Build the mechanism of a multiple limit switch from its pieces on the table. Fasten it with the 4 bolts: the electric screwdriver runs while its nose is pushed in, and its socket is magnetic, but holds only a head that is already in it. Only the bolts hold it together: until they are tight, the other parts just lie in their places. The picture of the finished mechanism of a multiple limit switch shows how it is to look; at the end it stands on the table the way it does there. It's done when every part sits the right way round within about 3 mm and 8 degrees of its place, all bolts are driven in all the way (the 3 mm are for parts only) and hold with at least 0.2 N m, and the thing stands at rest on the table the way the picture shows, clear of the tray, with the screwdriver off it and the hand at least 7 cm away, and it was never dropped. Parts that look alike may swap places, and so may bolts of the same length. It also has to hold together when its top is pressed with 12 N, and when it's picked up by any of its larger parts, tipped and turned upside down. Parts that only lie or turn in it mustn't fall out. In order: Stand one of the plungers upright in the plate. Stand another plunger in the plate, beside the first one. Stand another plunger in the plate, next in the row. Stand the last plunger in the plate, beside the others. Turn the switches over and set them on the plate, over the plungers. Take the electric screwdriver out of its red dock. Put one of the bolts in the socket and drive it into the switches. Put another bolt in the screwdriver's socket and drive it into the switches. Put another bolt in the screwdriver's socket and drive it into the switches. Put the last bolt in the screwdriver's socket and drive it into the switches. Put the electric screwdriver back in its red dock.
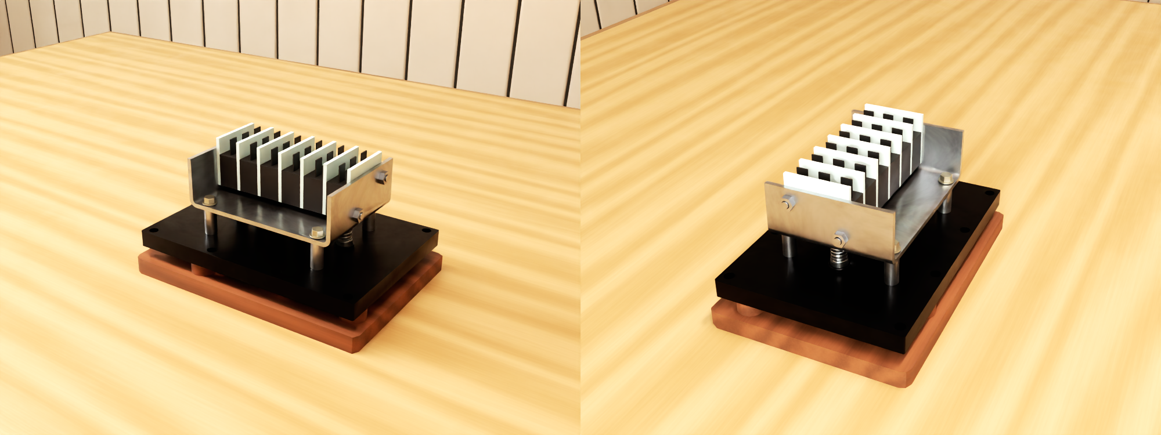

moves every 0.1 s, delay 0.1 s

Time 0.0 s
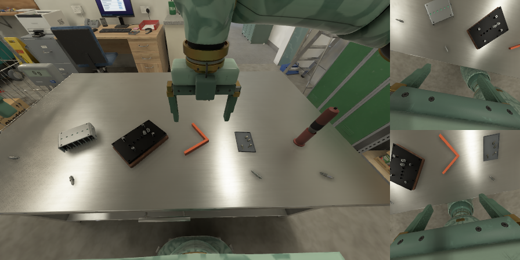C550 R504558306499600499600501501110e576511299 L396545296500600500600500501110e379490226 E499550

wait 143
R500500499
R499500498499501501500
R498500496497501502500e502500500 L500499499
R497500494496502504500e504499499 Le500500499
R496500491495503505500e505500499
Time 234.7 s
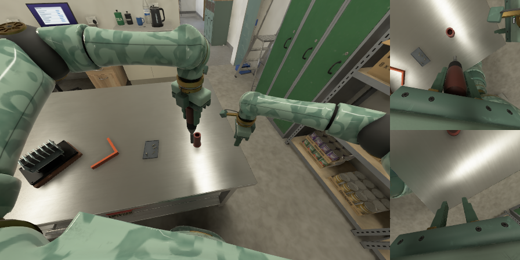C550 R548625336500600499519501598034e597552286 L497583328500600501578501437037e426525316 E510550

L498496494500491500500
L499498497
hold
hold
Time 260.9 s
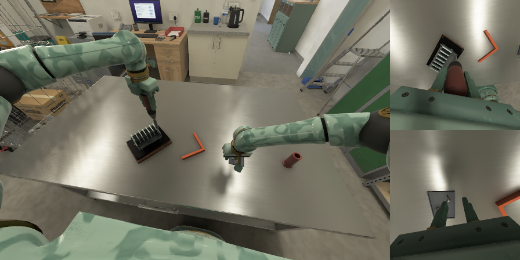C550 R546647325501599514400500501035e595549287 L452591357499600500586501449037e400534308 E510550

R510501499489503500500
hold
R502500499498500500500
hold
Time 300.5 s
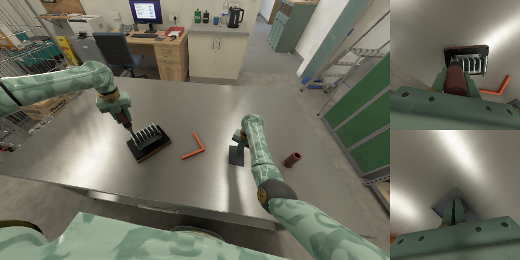C550 R561657343499600500581501441004e555598271 L420610354499600500593501537037e383543294 E510550

hold
hold
hold
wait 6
R499501500500500501509
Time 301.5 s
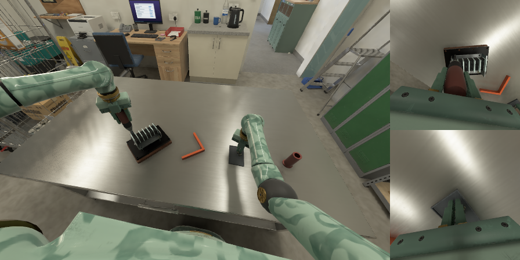C550 R561657343499600499581500441004e555598271 L420610354499600500593501537037e383543294 E510550

hold
R500501500500500500500
hold
hold
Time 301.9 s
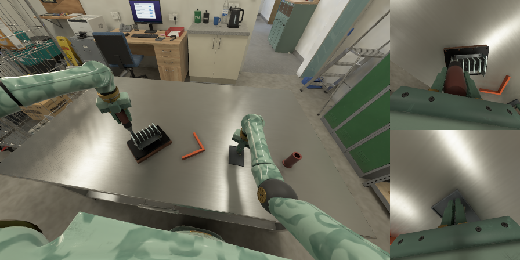C550 R561657343499600499581501441005e555598271 L420610354499600500593501536037e383543294 E510550

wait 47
R500496500 L500500499
R499490500 L500493498
R496485499502494497500 L499483498
R493485497504487493500 L500472498
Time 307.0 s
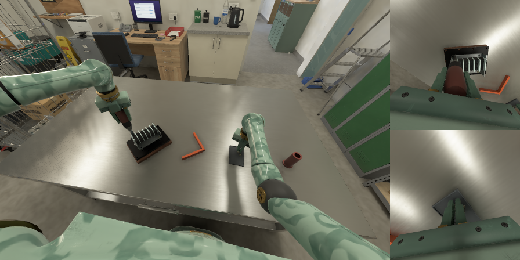C550 R561655343499600499581501441005e554598270 L420608354499600500593501536037e382542294 E510550

R489488495506480490500 L503462497500501500500
R486492495507476488500 L508459496500503500500
R486494496507474487500 L520466491499507500500
R486495496507473486500e508513481 L534479486500511500500
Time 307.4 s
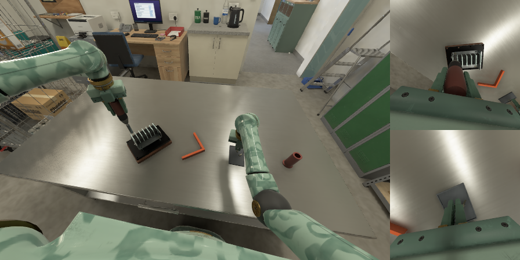C550 R556649341514598512595490470005e551605261 L423592352499600500594501533037e383536294 E510550

R485495496507473486500 L543489484500514500500
R484495495506473486500 L546493483500515500500
R484495496505473486500 L545494483500515499500
R485495496505474485500 L544494483499515499500
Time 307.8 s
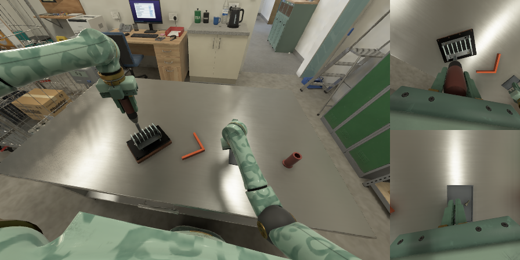C550 R550647340526593527596472504005e555609255 L439588346499600500599501516037e386534298 E510550

R485494496505474484500 L545494483499515500500
R484495496505474484500e521503494 L545494484500515500500
R484495496505475484500 L544495483500515499500
R484494496504475483500 L543496482500515499500
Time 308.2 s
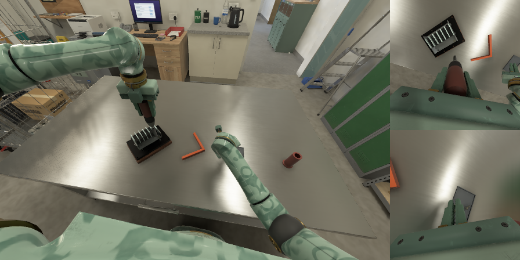C550 R542645338532583546578449537005e562611251 L458586339499600500600501492037e396532305 E510550

R484493496504475482500 L542495482500515500500
R484493496505476482500 L542494482500515500500
R483493496505476482500 L542494482500514499500
R482493497505476481500 L542495483500514499500
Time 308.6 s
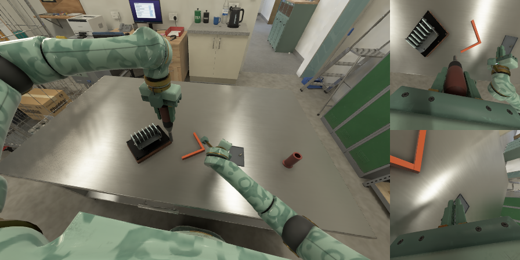C550 R535642336533570564542429556005e569610251 L477584331499600500595501469037e408530312 E510550

R482493496505477481500e516492510 L538497486500513500500
R483494495505477480500 L532499488500511500500
R483494495506478480500 L520504492500507499500
R481493496507478479500 L508509496
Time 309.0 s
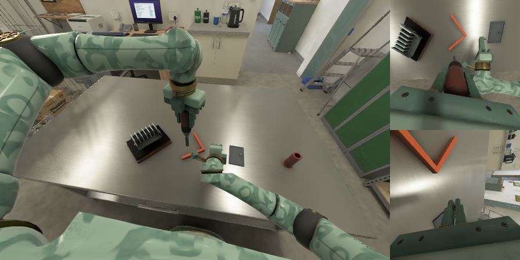C550 R526639334524554581491418557005e577607255 L495584324499600500587501450037e424530317 E510550

R481494496507479478500 L501507498
R481494495508480479500 L500502499
R482493494508480478500
R482493494509481477500e505488516
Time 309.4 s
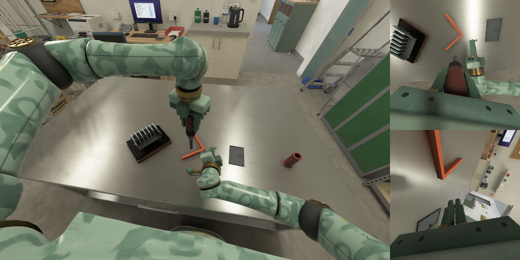C550 R518637332512538592449423538005e580603260 L496587324500600500586500449037e424531317 E510550

R480494494510481478500
R480494494511482478500
R480493493511483477500
R480493492512484477500
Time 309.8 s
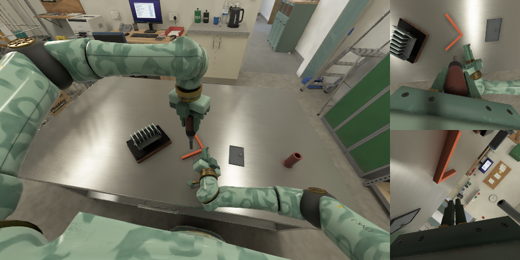C550 R511634330497523597421440512005e581599265 L496587324500600500586500450037e424531317 E510550

R481493493513485477500
R482493494514485477500e494486517
R483493494513487479500
R485494494512489483500
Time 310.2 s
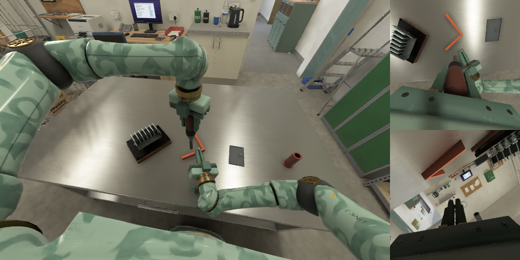C550 R503631327480508598405474482005e579594272 L496587324500600500586500450037e424531317 E510550

R488496495509492487500
R491497496506495491500
R495498498504497495500
hold
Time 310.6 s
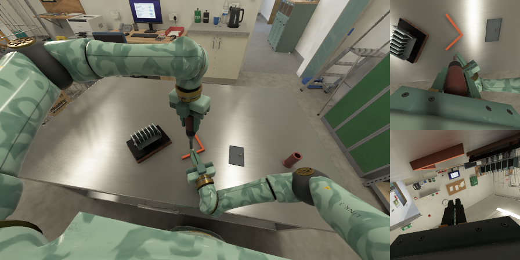C550 R497630325469500595405498469005e576591275 L496587324500600500586500450037e424531317 E510550

hold
hold
R500500499
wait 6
L500499499
L502502499
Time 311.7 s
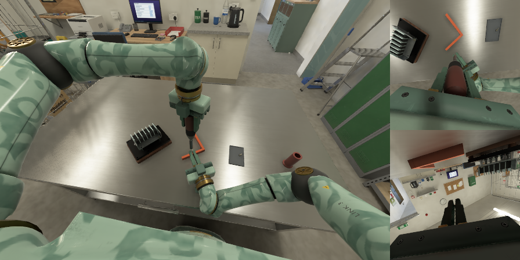C550 R497629325467499595405499467005e576591276 L496587324500600500586500450037e424531317 E510550

L503504498
L502505498
L500504498
R500499499 L500504499
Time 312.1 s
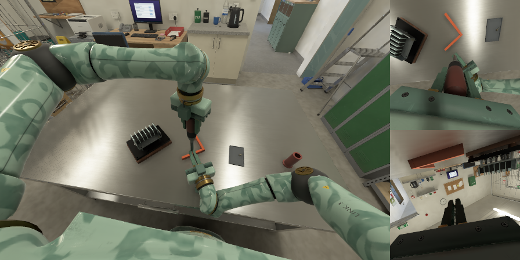C550 R497629325467499595405499467005e576591276 L497589323500600500586500450037e425532317 E510550

L500504500
R500498500500500500509 L500505499
L500505498
L500504499
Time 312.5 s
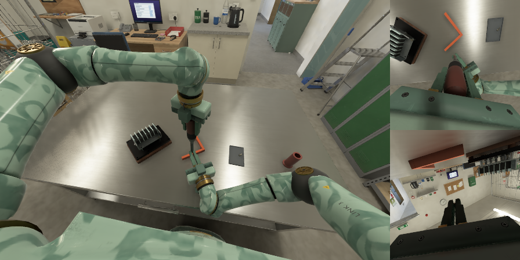C550 R497630325467500595405499467005e576590276 L497592323500600500586500449037e425534317 E510550

hold
L499499501
L498498502
L498500502
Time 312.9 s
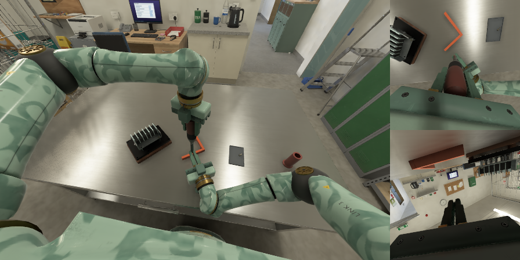C550 R497630325467500595405499467005e576590276 L497592324500600500586500450037e425534317 E510550

L499503500
L500504500
L500504500
L500504499
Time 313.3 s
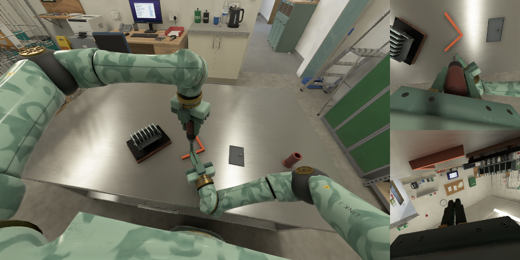C550 R497630325468501595405499468005e576590276 L496592324500600499586500450037e425535317 E510550

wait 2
L500501499
hold
L500500499
L500498499
L500497499
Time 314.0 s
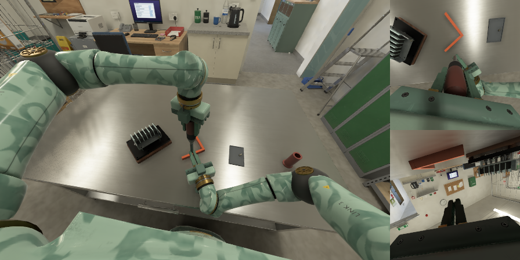C550 R497630325467500595405499467005e576590276 L496593324500600500586500450037e425535317 E510550

hold
L500499499
hold
R500499499501500500500
hold
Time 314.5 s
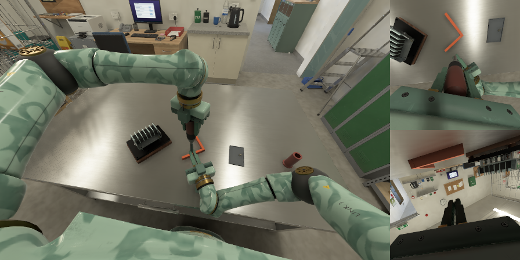C550 R497629325467499595405500467005e576590276 L496592324500600500586500450037e425535317 E510550

hold
hold
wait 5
R500500500500500500515
hold
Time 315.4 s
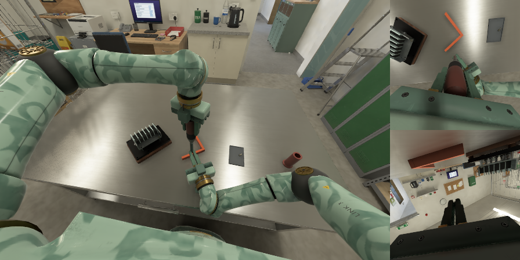C550 R497629325467499595405500467007e576590276 L496593324500600500586500450037e425535317 E510550

hold
R500499499
hold
L500495499
L500492499
R501500496 L500489500
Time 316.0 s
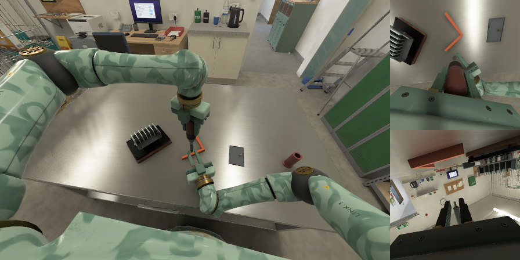C550 R497629325467499595405500467020e576590276 L496592324500600500586500450037e425534317 E510550

R503500493 L500487500
R503500492 L500488499
R502500492 L501490499
R501500495
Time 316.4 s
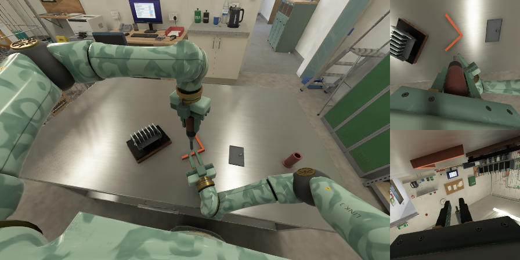C550 R498629323467499595405500467020e577591275 L496588324500600500586500450037e425531317 E510550

L500497500
R500499499
hold
hold
hold
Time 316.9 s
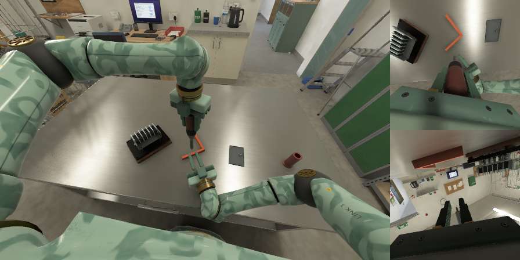C550 R498629322467499595405500467020e578591274 L496587324500600500586500450037e425531317 E510550

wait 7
R501500498500500501514 L498499500
R504500494499501502500 L493499504
R507500492497503504500 L487499509
R510501497493505510500 L481499515e484507497
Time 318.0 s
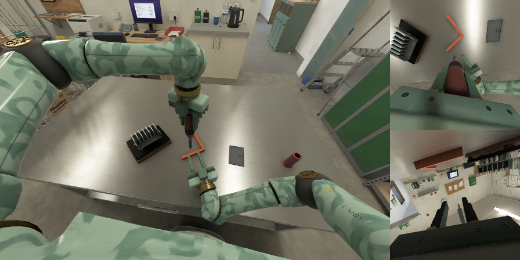C550 R499630320469500595405497469034e578592274 L494587326500600500586500449037e424531317 E510550

R513503502490508516500e506506491 L474500520
R515504504488511520500 L468501525
R517504505487512523500 L464501527
R518504505487513524500 L462501527
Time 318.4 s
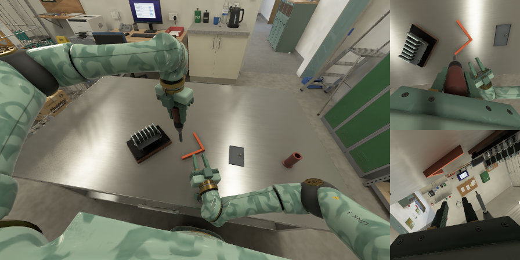C550 R505631321480509598406468484034e581595269 L482588336500600499586500449037e415534315 E510550

R518504505487514524500 L462500528
R516504505488515524500 L462501528
R516504506490515523500e501509487 L462501528
R516504505490516523500 L462500529
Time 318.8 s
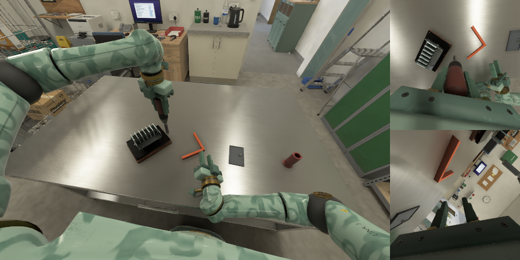C550 R513633324496523597425435512034e584600262 L465589349500600499586500449037e405537311 E510550

R517504504491517523500 L463500530
R517504503492517523500 L463501529
R517504504492518523500 L465500527
R517505504492519523500e495508488 L470500523
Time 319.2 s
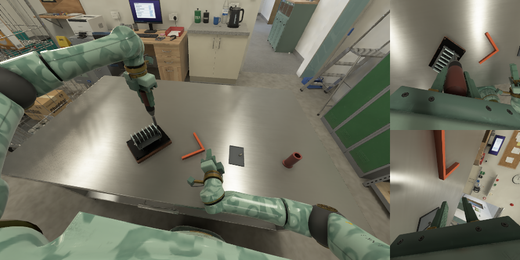C550 R521636326511539591464416540034e583605253 L447590364500600499586500449037e401539309 E510550

R516505504493519522500 L477501518
R516504504494519522500 L484500512
R516504503495520521500 L490499507
R516504502495521521500 L496498503501501500500
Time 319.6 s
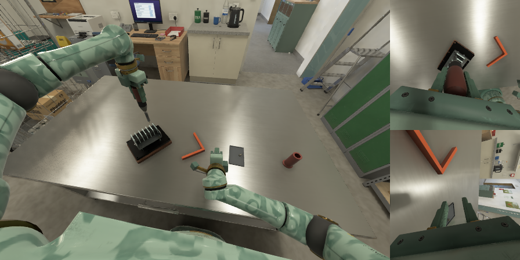C550 R527638328520552583502415552034e581608250 L439591369500600499586500449037e401540309 E510550

R515504502495522521500
R515504502496522520500
R516504502496522519500e486506493
R516504503496523519500
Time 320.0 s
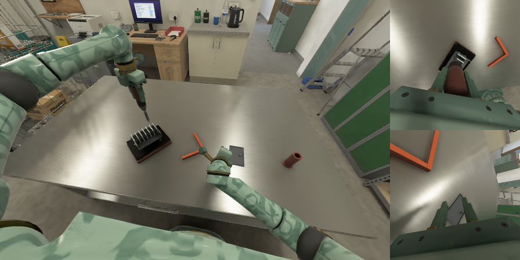C550 R534640329528565571546426550034e575612244 L439591370500600500586500449037e401541309 E510550

R516504503496524519500
R515504502497524518500
R515503503497524518500
R515503504497524517500e480500503
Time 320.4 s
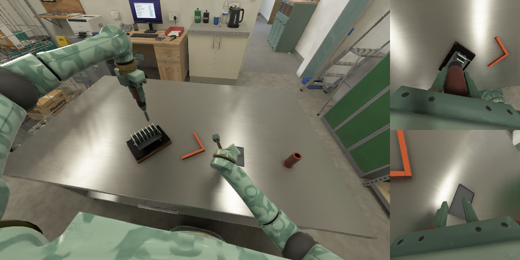C550 R541642331530577556579447530034e567614242 L439591370500600500586500449037e401541309 E510550

R514503503496525516500
R513503503496525516500
R513504503497525515500
R514504502497526515500
